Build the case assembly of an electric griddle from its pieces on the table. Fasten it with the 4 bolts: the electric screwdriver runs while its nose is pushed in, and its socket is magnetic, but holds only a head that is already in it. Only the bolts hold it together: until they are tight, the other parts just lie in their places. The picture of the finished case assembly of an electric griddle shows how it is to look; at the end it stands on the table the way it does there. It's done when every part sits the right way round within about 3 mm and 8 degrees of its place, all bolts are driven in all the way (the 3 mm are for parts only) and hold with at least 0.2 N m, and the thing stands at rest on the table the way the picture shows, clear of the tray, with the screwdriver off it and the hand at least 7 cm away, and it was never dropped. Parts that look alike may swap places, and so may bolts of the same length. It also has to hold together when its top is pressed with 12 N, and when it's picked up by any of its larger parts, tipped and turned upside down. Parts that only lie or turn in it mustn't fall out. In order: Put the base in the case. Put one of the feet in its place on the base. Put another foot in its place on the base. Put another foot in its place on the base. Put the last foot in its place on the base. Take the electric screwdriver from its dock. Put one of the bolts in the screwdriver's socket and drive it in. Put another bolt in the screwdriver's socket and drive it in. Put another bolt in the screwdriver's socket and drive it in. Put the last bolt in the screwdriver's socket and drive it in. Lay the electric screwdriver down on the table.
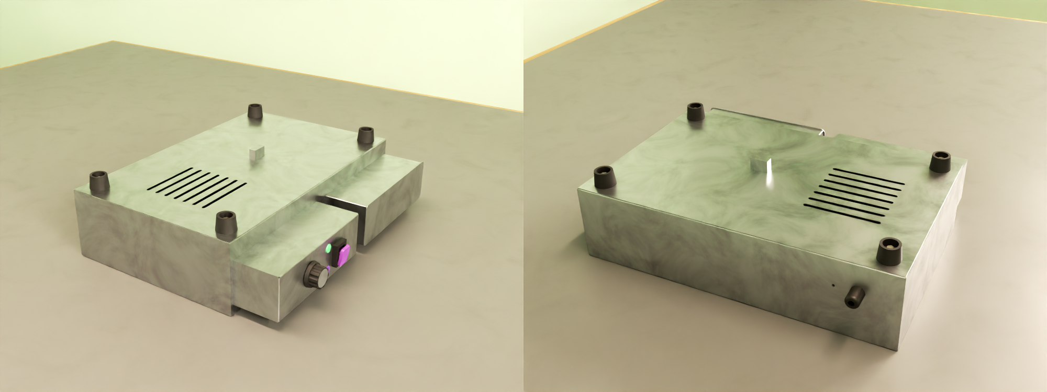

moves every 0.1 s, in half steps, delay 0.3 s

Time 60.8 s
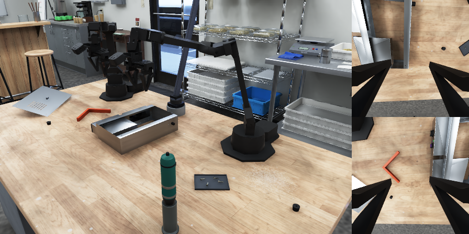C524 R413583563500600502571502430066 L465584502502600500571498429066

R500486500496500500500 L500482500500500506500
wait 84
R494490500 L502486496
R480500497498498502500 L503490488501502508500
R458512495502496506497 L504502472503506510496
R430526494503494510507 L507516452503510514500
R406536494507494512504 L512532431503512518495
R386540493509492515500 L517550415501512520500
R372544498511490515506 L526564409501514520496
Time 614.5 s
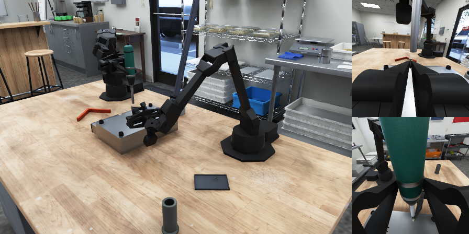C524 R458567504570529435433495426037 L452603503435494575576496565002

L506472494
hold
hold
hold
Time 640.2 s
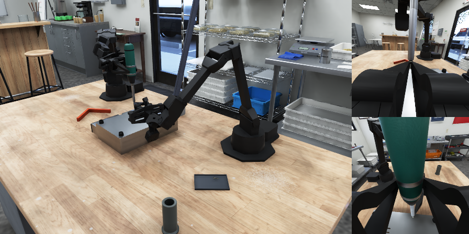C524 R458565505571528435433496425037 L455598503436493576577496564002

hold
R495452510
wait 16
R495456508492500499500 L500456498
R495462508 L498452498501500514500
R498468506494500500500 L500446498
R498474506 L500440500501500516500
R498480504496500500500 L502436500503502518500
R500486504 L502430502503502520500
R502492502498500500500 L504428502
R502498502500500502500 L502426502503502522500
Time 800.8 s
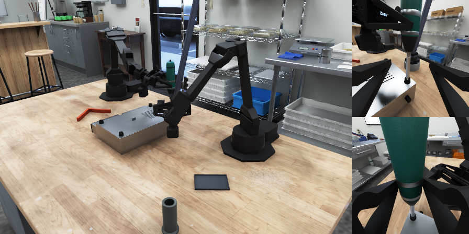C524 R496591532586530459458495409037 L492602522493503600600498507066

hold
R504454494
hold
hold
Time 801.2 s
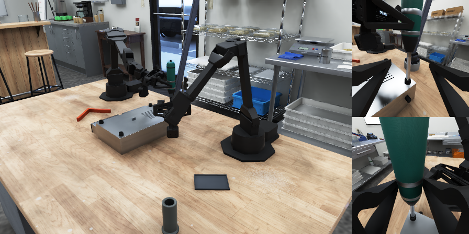C524 R497591531586531459458496409037 L492602522493503600600498507066

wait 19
R502460498
R500466500
R498470502
R498476504
hold
hold
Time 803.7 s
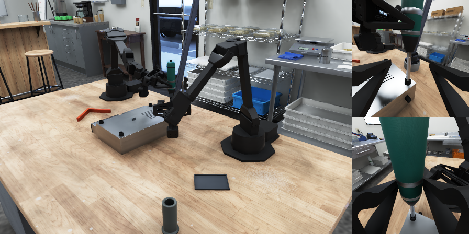C524 R497591531586530459459495409037 L492602522493503600600498507066

hold
hold
hold
hold
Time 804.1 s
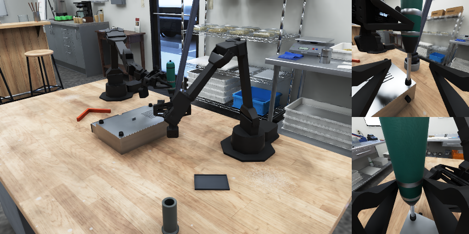C524 R497591531586529459458495409037 L492602522493503600600498507066

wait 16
R500466502
R498462500
R498454498
R498446496
R500442494
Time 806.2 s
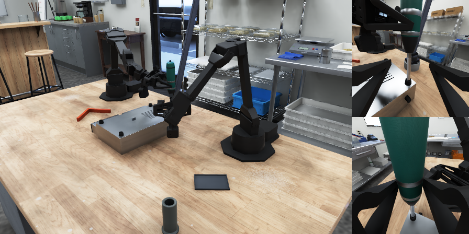C524 R497591531586529459458495409037 L492602522493503600600498507066

R501438492
hold
hold
hold
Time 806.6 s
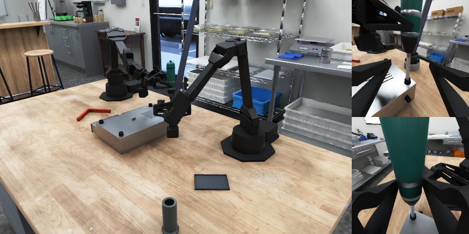C524 R497591531586531460459496409037 L492602522493503600600498507066

hold
hold
hold
hold
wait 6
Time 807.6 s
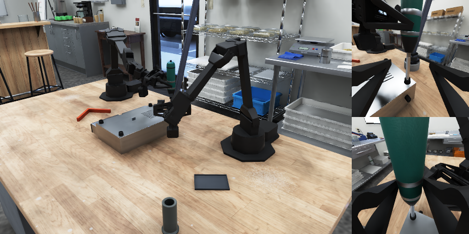C524 R497591531586532460459496409037 L492602522493503600600498507066

hold
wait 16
R500448496
R500450498
R502452498
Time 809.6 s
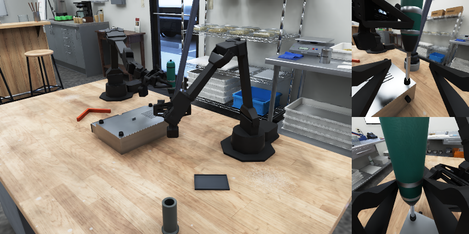C524 R497590531586531460459496409037 L492602522493503600600498507066

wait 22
R502452500
R504448500
R504444502
R506442502
hold
hold
hold
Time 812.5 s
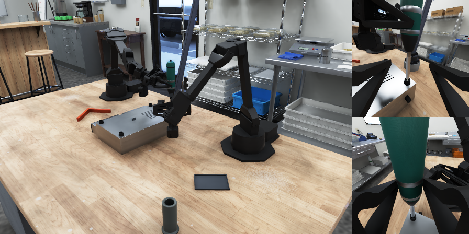C524 R497590531586531459458496409037 L492602522493503600600498507066

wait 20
R506440504
R506438506
R508438506
R507438508
hold
R507438508
hold
hold
hold
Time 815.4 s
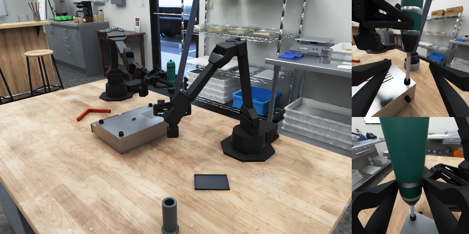C524 R497590531586531459458496409037 L492602522493503600600498507066

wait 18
R504442506
R502446506
R500452506
R498460506
R496462504
R494460504
R494460502
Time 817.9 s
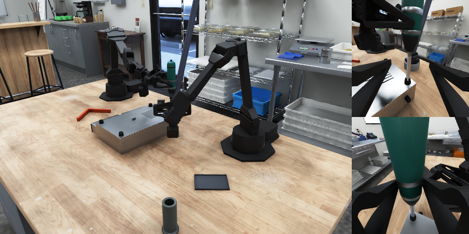C524 R497590531586531459458496409037 L492602522493503600600498507066

hold
hold
hold
hold
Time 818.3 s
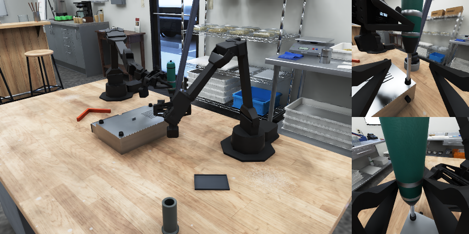C524 R497591532586530459459496409037 L492602522493503600600498507066

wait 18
L500490502498500504497
L498490504492500499500
L495496508482500493491
L491502513469498486500
L485510515457494479488
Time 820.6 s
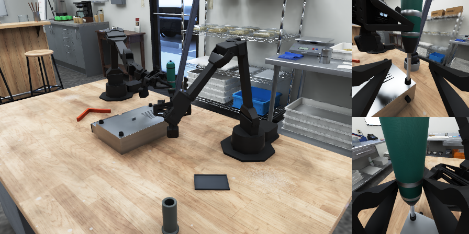C524 R497591532586530459459496409037 L492602522493503600600498507063

L477516513445488476500
L466518506439480476484
L454518497437470480500
L443518486439460486483
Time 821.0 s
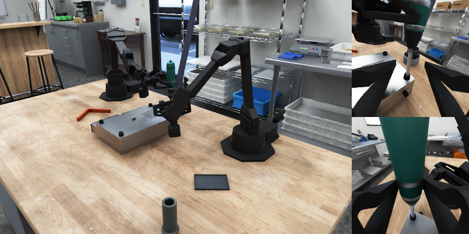C524 R497591532586530459459496409037 L492605524493516598599488509045

L429520477442452492500
L424522471446446501487
L424522465451446507500
L434522466459452509492
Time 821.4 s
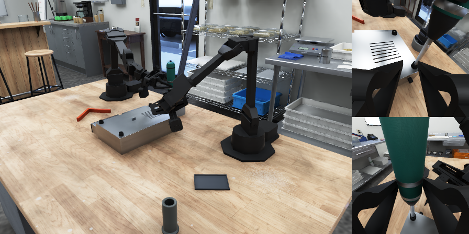C524 R497591532586530459459496409037 L487611524486549586593476529020

L446520468471460510500
L461518477481472511500
L477512486490484507500
L488508495
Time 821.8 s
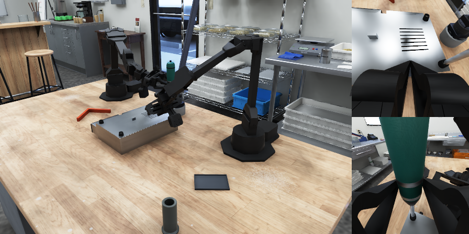C524 R497591532586530459459496409037 L476618519466570562579485560000

hold
hold
L500498504500500502500
hold
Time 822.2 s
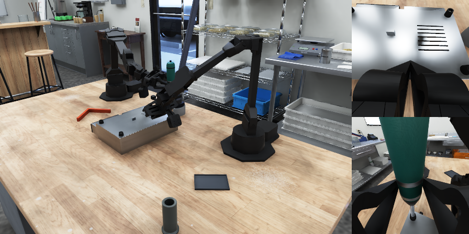C524 R497591532586530459459496409037 L471621515456574552571493570000

hold
hold
L498494504
hold
